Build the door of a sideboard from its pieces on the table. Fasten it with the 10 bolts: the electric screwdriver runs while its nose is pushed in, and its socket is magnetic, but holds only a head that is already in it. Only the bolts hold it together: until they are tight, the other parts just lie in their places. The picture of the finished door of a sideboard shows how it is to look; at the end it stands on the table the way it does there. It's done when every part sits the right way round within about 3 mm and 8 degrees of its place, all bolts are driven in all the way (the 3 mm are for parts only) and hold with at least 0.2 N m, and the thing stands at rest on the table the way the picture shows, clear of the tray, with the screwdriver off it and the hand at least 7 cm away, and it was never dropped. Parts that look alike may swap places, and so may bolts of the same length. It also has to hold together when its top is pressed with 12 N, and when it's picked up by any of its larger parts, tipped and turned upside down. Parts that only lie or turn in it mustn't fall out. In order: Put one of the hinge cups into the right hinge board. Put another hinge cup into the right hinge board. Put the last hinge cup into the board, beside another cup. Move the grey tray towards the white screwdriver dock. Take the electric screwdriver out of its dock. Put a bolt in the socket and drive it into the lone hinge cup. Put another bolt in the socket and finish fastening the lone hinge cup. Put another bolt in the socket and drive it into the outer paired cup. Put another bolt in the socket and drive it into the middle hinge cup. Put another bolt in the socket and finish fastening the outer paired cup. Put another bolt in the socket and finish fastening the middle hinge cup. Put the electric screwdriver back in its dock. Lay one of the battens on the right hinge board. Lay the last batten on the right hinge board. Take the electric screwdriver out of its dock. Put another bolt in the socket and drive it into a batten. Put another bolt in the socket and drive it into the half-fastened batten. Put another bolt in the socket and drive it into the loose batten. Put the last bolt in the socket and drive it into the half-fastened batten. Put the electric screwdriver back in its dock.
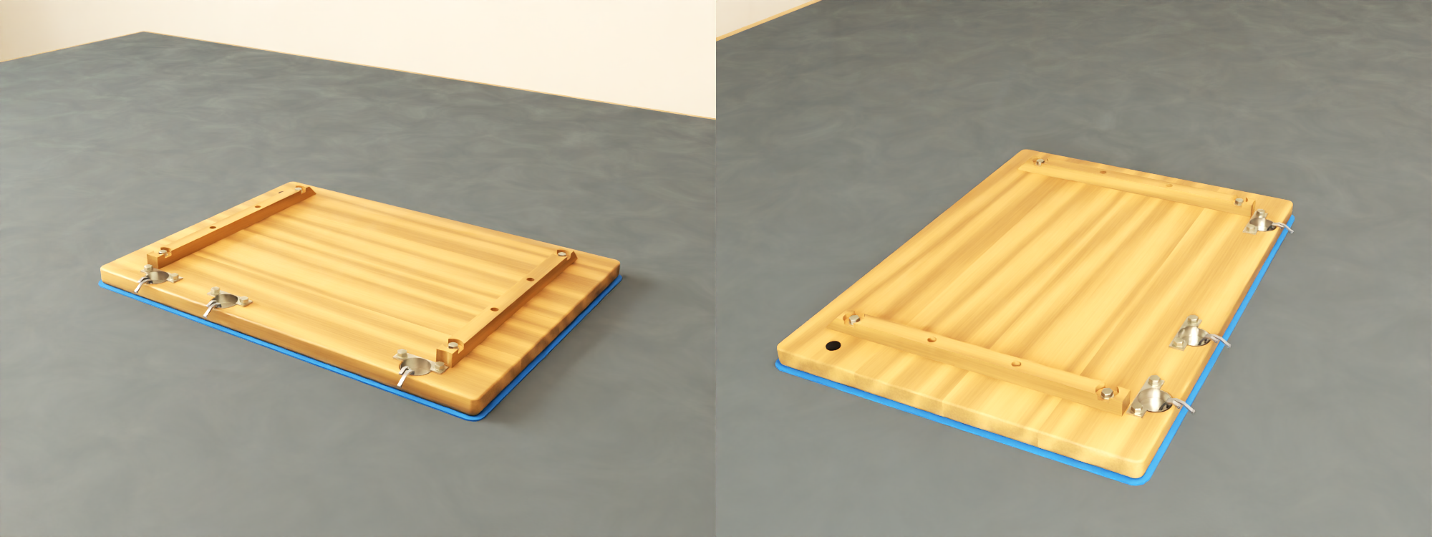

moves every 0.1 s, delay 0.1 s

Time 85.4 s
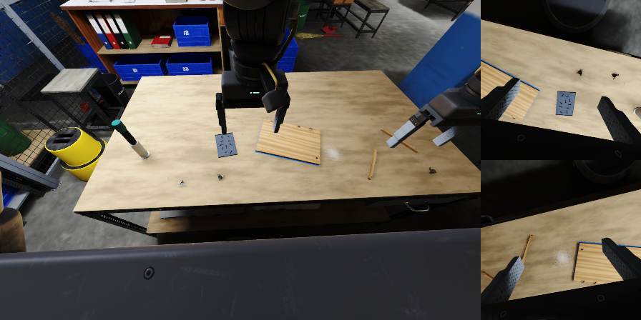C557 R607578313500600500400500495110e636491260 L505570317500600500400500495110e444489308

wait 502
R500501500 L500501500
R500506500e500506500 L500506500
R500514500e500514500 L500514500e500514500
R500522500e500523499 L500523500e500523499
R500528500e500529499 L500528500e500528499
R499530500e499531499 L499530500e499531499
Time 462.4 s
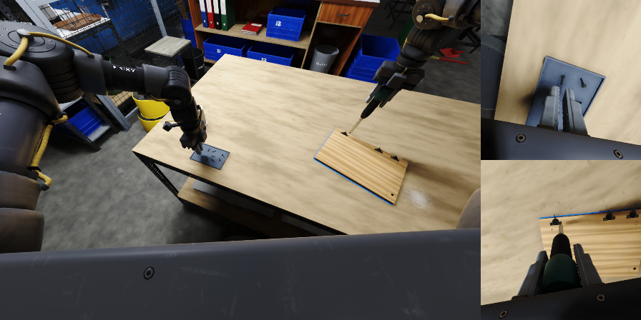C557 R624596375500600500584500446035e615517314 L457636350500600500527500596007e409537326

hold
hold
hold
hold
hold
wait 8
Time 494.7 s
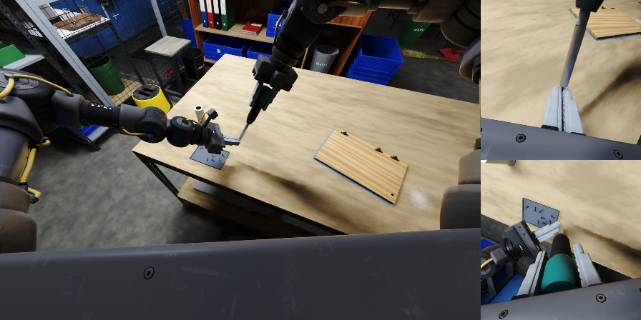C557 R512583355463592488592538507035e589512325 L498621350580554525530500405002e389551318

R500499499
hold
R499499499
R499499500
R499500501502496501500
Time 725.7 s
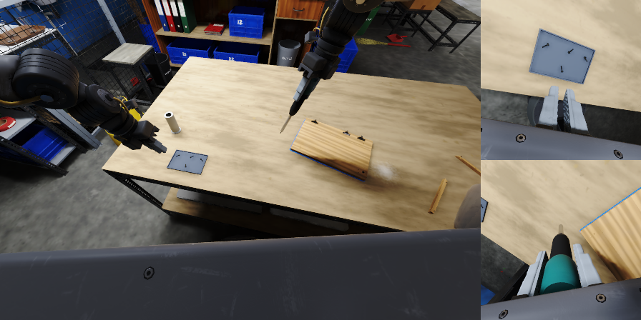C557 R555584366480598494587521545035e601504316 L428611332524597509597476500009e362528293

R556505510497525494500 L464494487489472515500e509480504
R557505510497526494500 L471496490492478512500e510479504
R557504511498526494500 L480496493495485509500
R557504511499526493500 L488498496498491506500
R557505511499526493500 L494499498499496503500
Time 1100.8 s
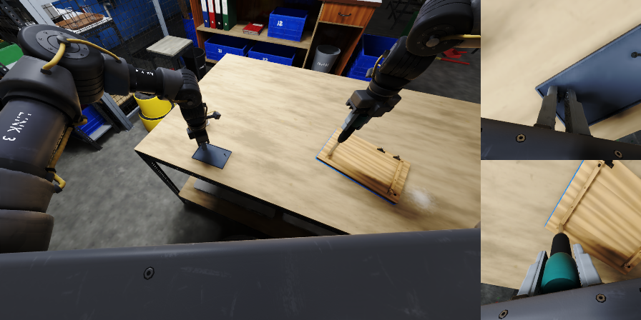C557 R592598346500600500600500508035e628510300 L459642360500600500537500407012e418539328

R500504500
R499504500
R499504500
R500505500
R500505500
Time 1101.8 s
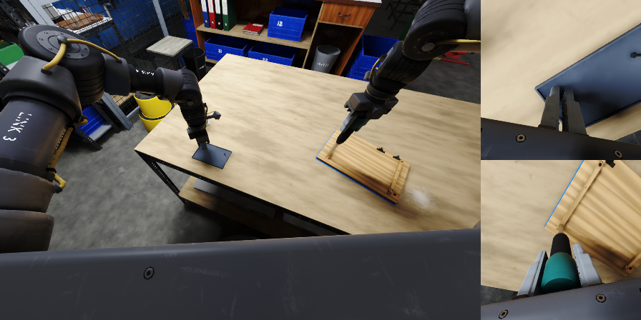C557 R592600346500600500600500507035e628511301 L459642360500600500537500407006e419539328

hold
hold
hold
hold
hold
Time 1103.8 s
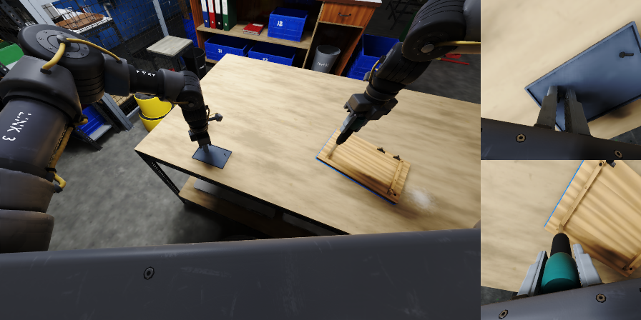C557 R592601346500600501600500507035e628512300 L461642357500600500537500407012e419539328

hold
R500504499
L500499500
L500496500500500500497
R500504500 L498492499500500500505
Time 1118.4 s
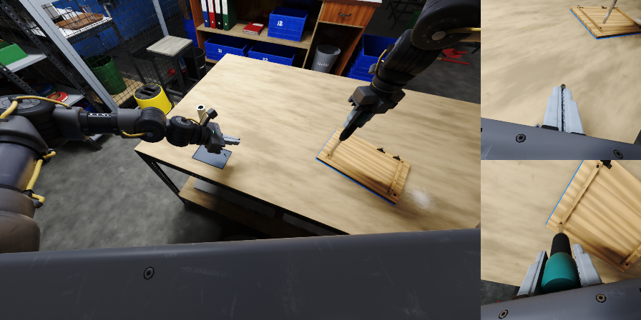C557 R592595346500600500600500507035e628509299 L497620350581554525530500405002e385562315

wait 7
R500496500
R499493500
R494487500
R488483501500500502500e492489499
R476480504499500504500 Le501498501
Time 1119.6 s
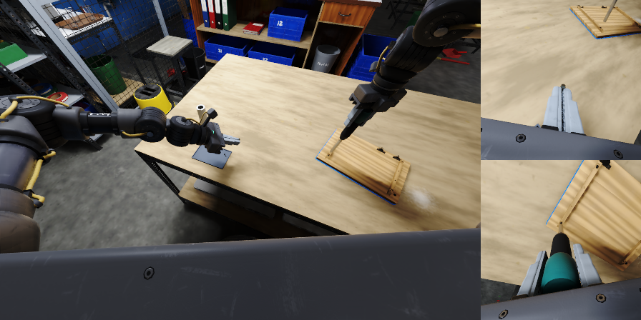C557 R591592346499600500600501508035e626507298 L497620350581554525530500405002e384562315

R465481505499500505500
R453482507498499506500
R447485507498499508500
R444485507497500509500
R444485507497500508500
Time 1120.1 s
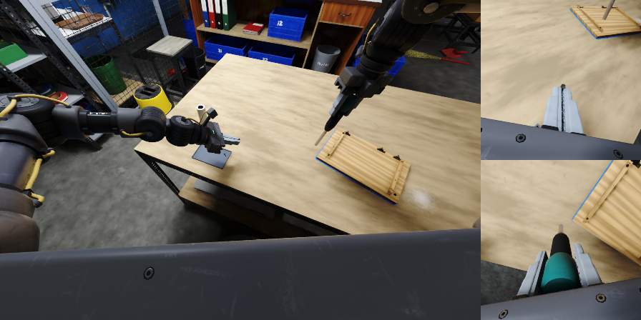C557 R573584349490600497599510508035e618503303 L497620350581554525530500405002e385561315

R443485507497500508500e473495517
R443486507498499509500
R442486507498499509500
R444486507498500509500
R445486507498500509500
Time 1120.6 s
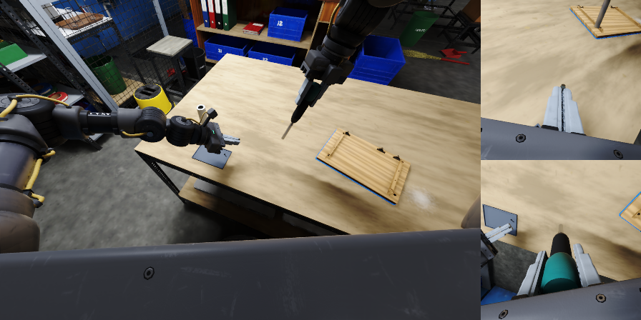C557 R545578353476597493597524508035e605502312 L497620350581554525530500405002e385561315

R446487507498500508500e471501513
R452491505498500507500
R461495504499500506500
R474501502499499504500
R486504500
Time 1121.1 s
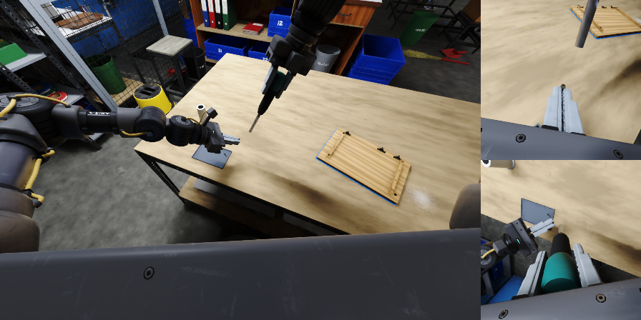C557 R520573356464593489593536507035e592503319 L497620350581553525530500405002e385561315

R494504499500500501500
R498502499
R500501500
R500500500
hold
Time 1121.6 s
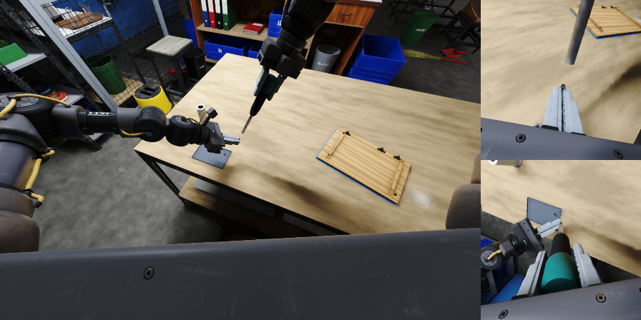C557 R515575356463592489592538507035e590505321 L497620350581554525530500405002e385561315

hold
hold
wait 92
R500501499
R499503498
R497507498
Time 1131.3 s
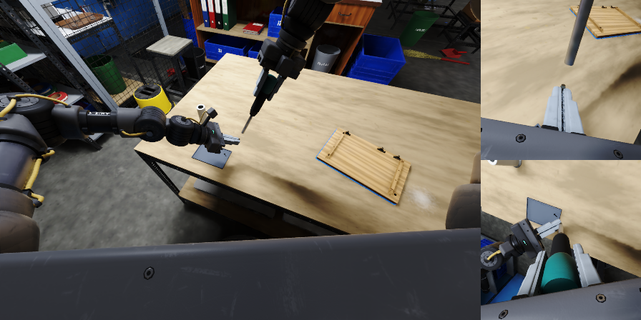C557 R515575356463592489592538507035e590505321 L497620350581554525530500405002e385561315

R494511498
R494513498
R495511498
R497507498
R498504498
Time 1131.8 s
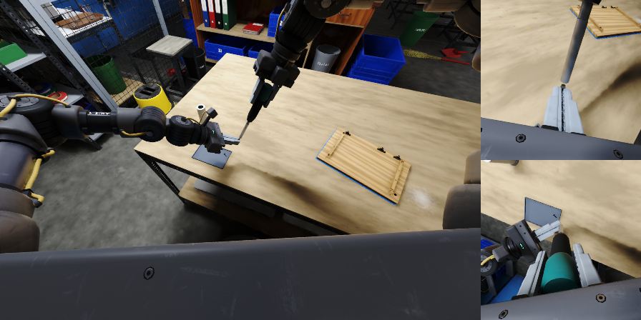C557 R513581355463592489592538507035e589508323 L497620350581554525530500405002e385561315

R498502499 L500499499
R499501499
hold
R501501499
R500500499
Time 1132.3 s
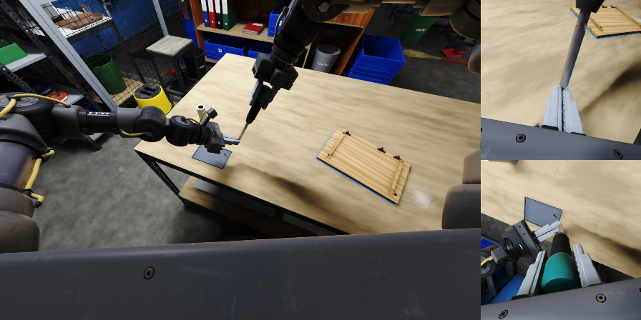C557 R512582355463592488592538507035e589509323 L497620350580554525530500405002e385561315

hold
hold
R499500501
R499500501502495501500
R500500500506485502500
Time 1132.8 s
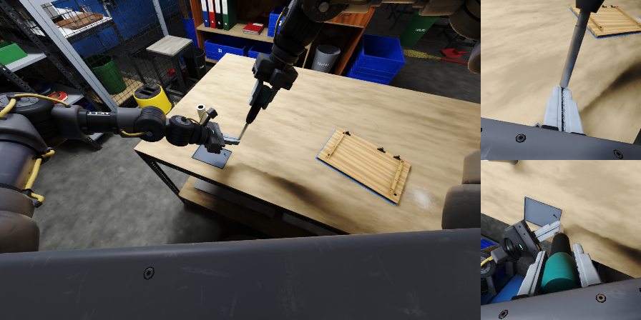C557 R512582355463592488592538508035e589509324 L497620350580554525530500405002e385561315

R501500499510478503500
R500500498511475504500e500492497
R500499499510475503500
R499498500510475503500
R499499500510474503500
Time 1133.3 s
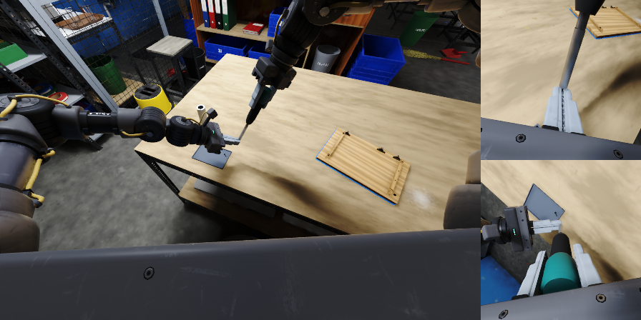C557 R512583355463592488579538547035e588507323 L497620350581554525530500405001e385561315

R500499500510475504500
R501499500510475504500
R501499499510475504500
R500499499511475503500
R499499499510475503500
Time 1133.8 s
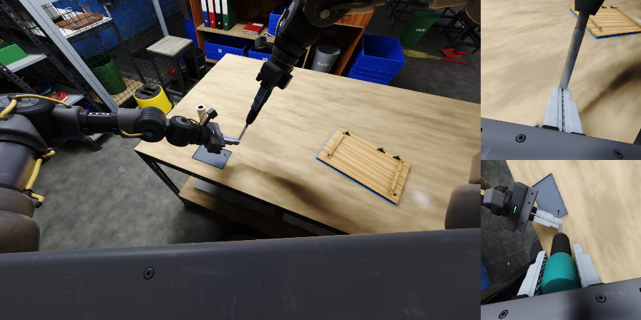C557 R512583355462592488544529585035e588504321 L497620350581554525530500405001e385561315

R500499500510475503500
R500499500510475503500
R501499500508480503500
R501499500504489501500
hold
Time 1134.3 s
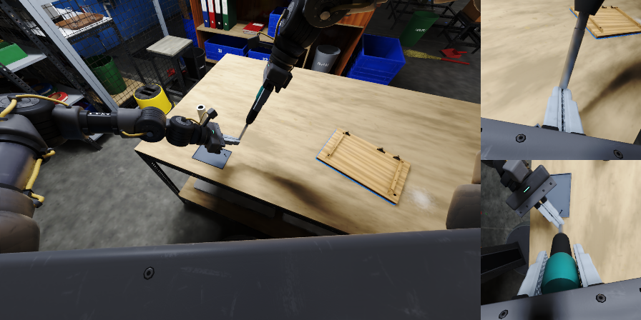C557 R512583355462592488510517598035e587502321 L497620350581554525530500405001e385561315

hold
hold
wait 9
L500500500500500500515
L500500500500500500508
hold
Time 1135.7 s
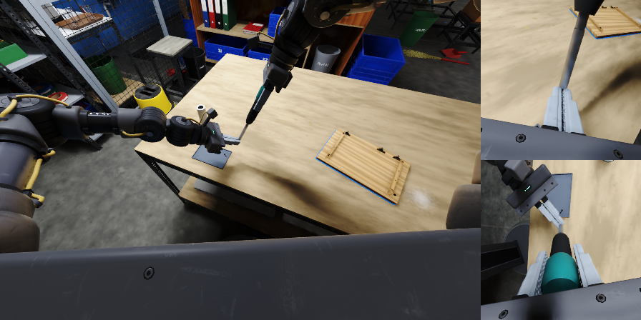C557 R512583355462592488510517598035e587502321 L497620350581554525530500405007e385561315

hold
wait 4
R500498500 L499499499
R501496500 L498498499
R502494500 L496497498
R503492500 L494496498
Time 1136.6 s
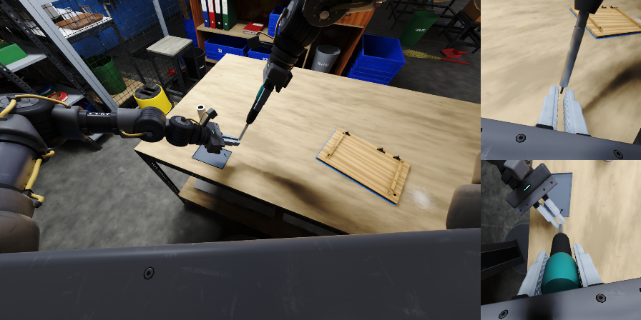C557 R512582355463592488510517598035e586502320 L497620350581554525530500405009e384561315

R503491501 L492495498
R503490501 L493495498
R503491501 L495496497
R503493500 L496497498
R502496500
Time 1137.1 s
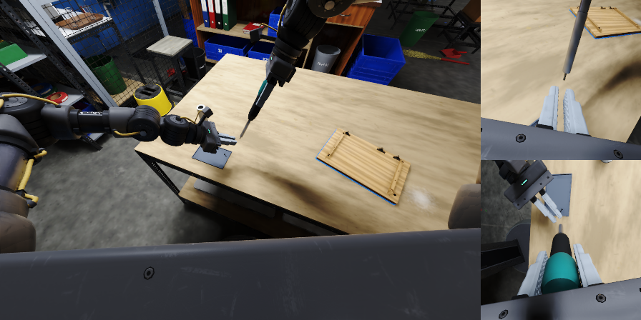C557 R514579355463592488510517598035e587500319 L494618349581554525530500405009e382559313

hold
hold
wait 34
B500500498
R502498499 L502499500 B500500496
R504499499500501501500 L503499500 B500500494
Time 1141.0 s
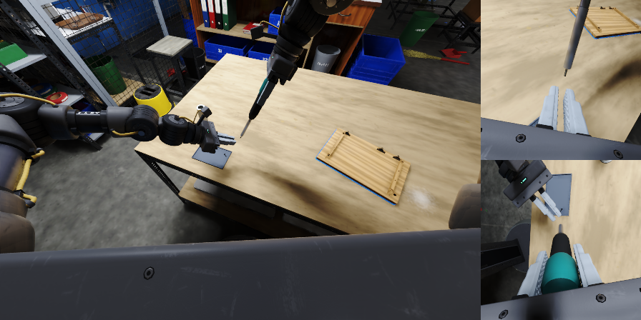C557 R514578355463592488510517598035e587500319 L493618349581554525530500405009e381559313

R505499499 L504500500500501500500 B500500493
R504499499 L504500499 B500500491
R503498499500501500500 L504500499 B500500490
R503499499 L503499499 B500500488
R504499499 L503499500501501500500 B500500487
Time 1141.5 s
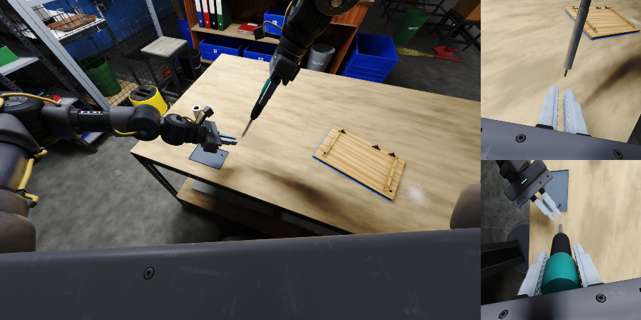C557 R516578355462592488511517598035e590500318 L495618349581554524529500404009e383559314

R504499499e501496497 L504499500 B500500486
R504498500 L504500500500501500500 B500500485
R502498500500501500500 B500500484
R502499499 L502500500 B500500483
R502499499 B500500483
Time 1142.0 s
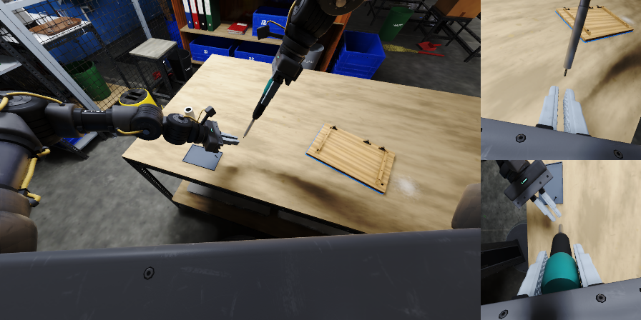C557 R518578355462592489512517598035e590499317 L496618349581553523528500404009e384559314

R502499499 B500500482
R502499500 L501499500500501500500 B500500482
B500500482
B500500482
L500500499 B500500482
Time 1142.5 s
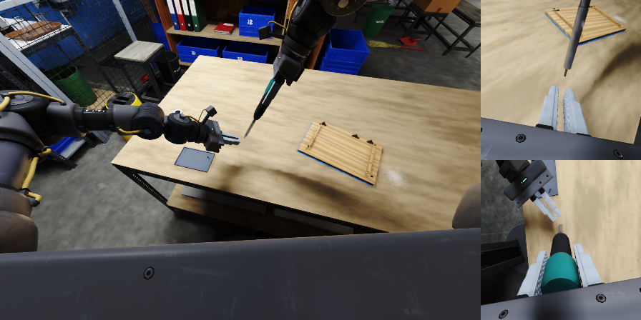C557 R518578355462592489512517598035e591499317 L497617349581553523527500404009e384559315

B500500482
B500500482
B500500483
R499499499 L499500500 B500500484
R498499500 L498500500500499500500 B500500486
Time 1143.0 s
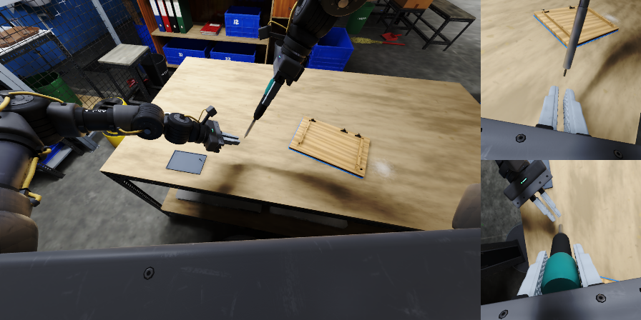C557 R518578355462592489512517598035e591499317 L497618349581553523527500404009e384559315

R497499500 L497500500 B500500487
R497498500 B500500488
L498499499 B500500489
R498499500500499500500 L498499499 B500500490
R498499500 L497499500500499500500 B500500491
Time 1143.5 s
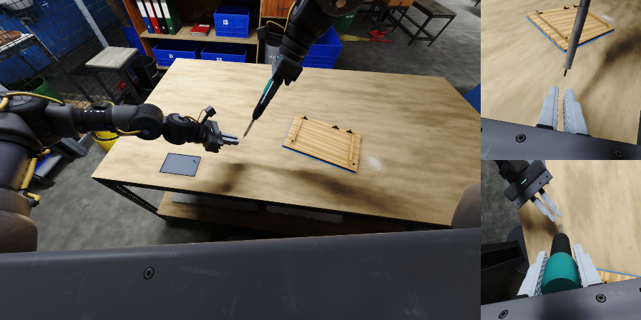C557 R517578355462592489512517598035e590499317 L496618349581554523528500404009e383559314

R496499500 L497500500 B500500493
R496499500501499500500 L496500499 B500500495
R495499500 L496500499500499500500
R496498500500499500500 L496500499 B500500499
R496498500 L496500499
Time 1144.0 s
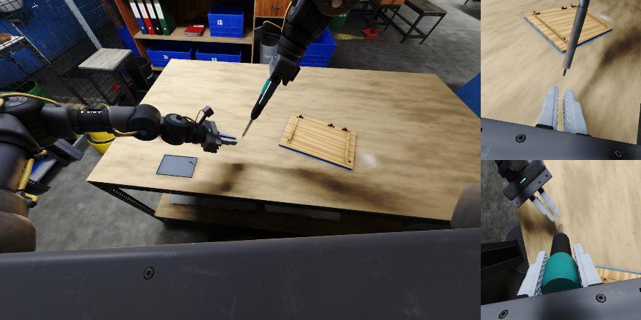C557 R516578355463592489511516598035e588499318 L495618349581554524529500404009e382559313

R497499500
R498499500 L498500500500499500500
hold
hold
hold
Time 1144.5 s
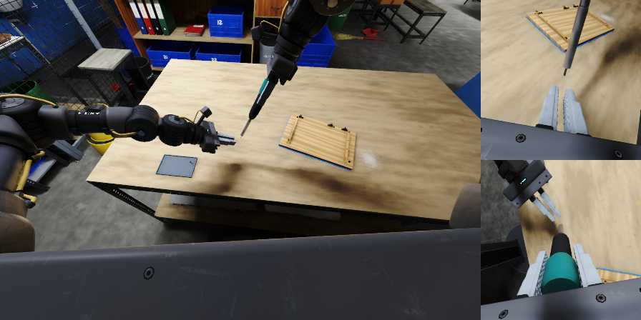C557 R514578355463592488510517598035e587499318 L493618349581554525530500405009e381559313

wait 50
R503499500499502500500 L498500499498498501503
R509499501499504499500 L495501498493496501500
R519500504497509497500 L489502497486491503500
R530502506496514495500 L482505495478484505500
R540504508494520494500 L476506493470477507500
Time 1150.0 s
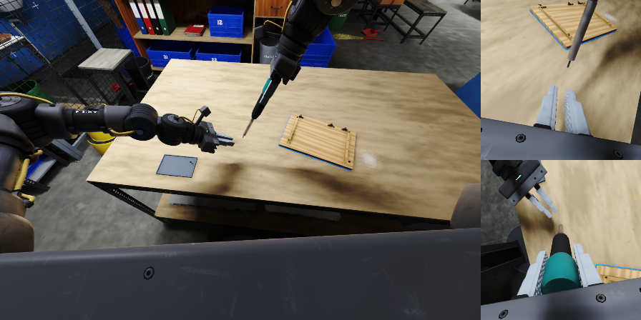C557 R519578357464593489519519596035e590499317 L490618348577559525539488408012e380556312

R549504509493524493500 L471508491464471509500
R554504510492527492500 L467508491462465511500e507469506
R556504510493529492500e521504494 L465510490463462512500
R555504510493529492500 L466511490466459513500e514474508
R556506510494529492500e519513494 L465514490469457515500
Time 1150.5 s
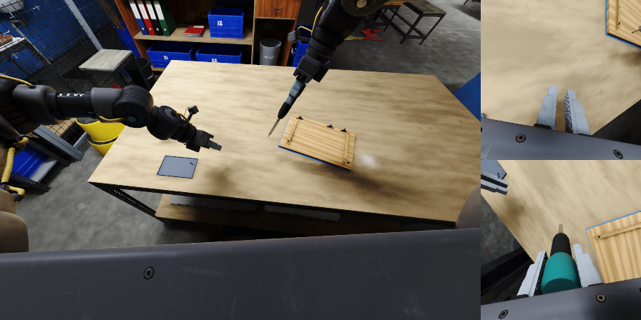C557 R542582361471595491557524579035e599501315 L476624344555581519578457454012e381548314

R555503512495528492500e519512498 L466511492473455516500
R557505511495529492500 L465514490476453517500
R557505511495529492500 L467516490480454517500
R556504511496529492500 L469516491484456517500
R554504511497529493500 L473515493488462515500
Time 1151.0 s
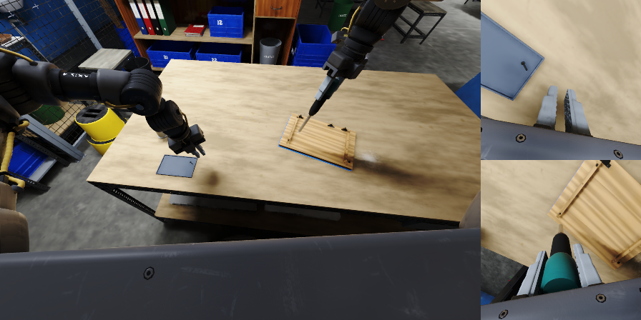C557 R570583366480598494590521538035e608505313 L459629340521597508589478541012e390539318

R554504511497530493500e506503497 L480514494492471513500
R555504511498530493500 L487512495495481509500
R555503512499530493500 L493510497498490505500
R555504512499530493500 L497506498
R556504512500530493500
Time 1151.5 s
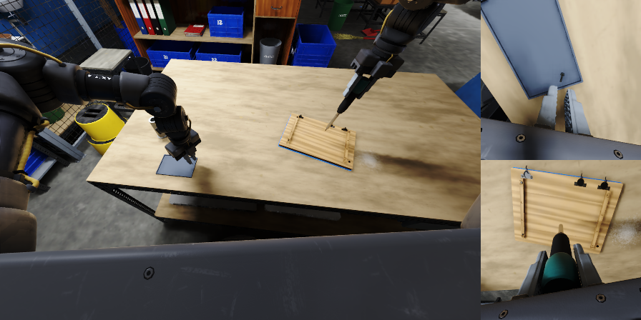C557 R600586373490599498598509483035e612509312 L450636337500600500563500578012e397541322

R552505511500527494500 L500500500
R546507510501524495500
R535509508501518496500
R523510505501513496500
R512510502500507498500
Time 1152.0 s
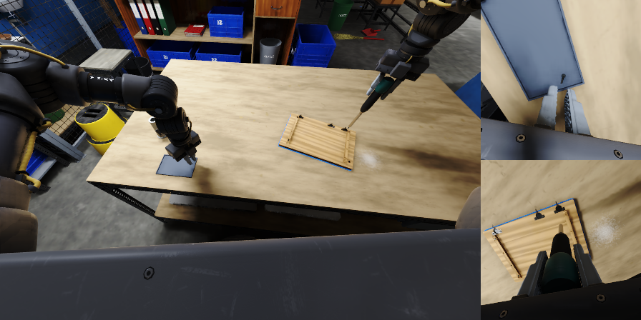C557 R623590377498600500583502445035e611516316 L450636337500600500563500578012e397541322

R504509501
R500506500
R499504500
hold
hold
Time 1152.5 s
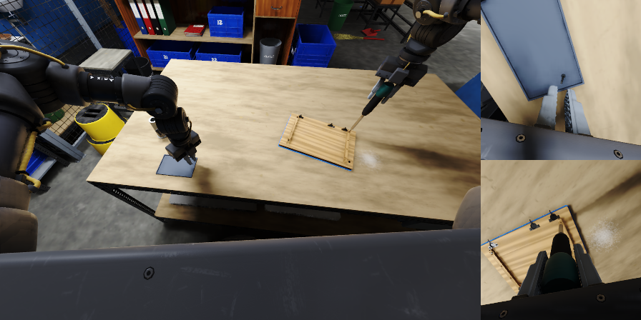C557 R625594378499600500581501441035e612518317 L450636337500600500563500578012e397541322

hold
hold
hold
hold
hold
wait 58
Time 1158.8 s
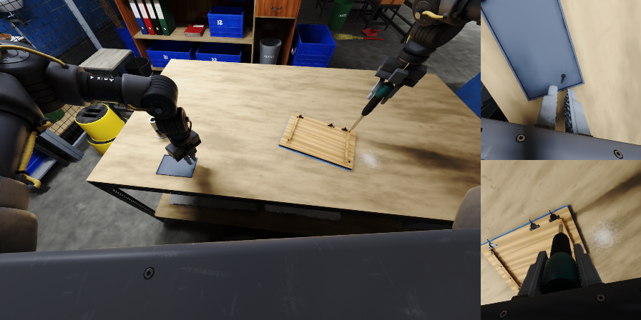C557 R625594378499600500581501441035e612518317 L450636337500600500563500578012e397541322

hold
hold
hold
hold
hold
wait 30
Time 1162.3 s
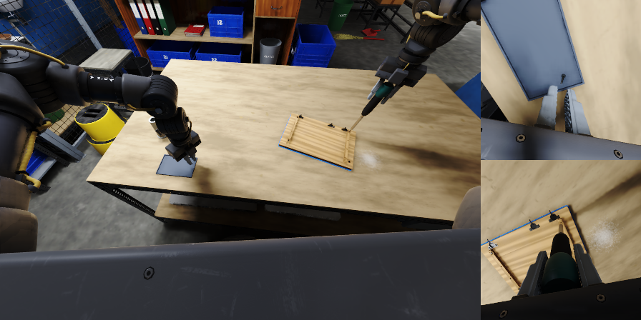C557 R625594378499600500581501441035e612518317 L450636337500600500563500578012e397541322

hold
hold
hold
hold
hold
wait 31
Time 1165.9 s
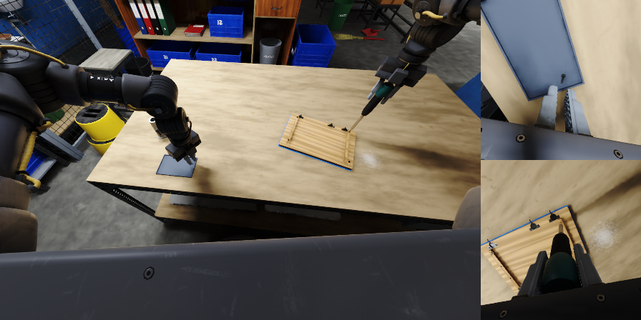C557 R625594378499600500581501441035e612518317 L450636337500600500563500578012e397541322

hold
hold
hold
hold
hold
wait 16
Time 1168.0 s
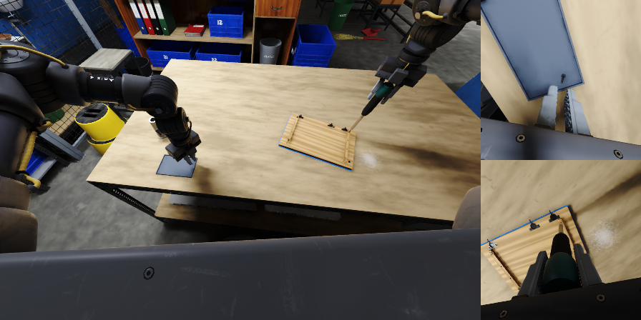C557 R625594378499600500581501441035e612518317 L450636337500600500563500578012e397541322

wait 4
R500499499500500499500 L499501500
R500502500 L496503502
R501504500 L493505505
R500506500 L490508508500499500500e497502499
R500505500 L491509508
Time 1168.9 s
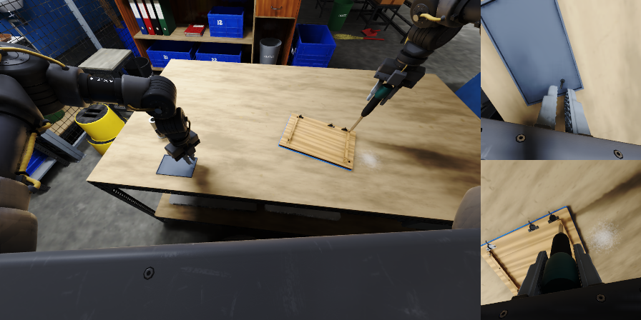C557 R625597378500600500581500441035e612519317 L448638339500600500563500578012e396542322

R500504500501500500500 L493509505
R500504499 L496509501
R500502499 L499507500500500500500
R500502500 L501507500
R500500500 L501505500
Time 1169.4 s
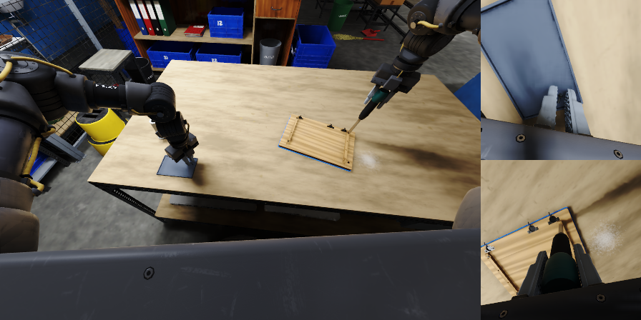C557 R625600378500600501581500441035e614521316 L446643341500600500562500578012e396546322

L500503500
hold
hold
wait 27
L500502500500500500488
R500500500
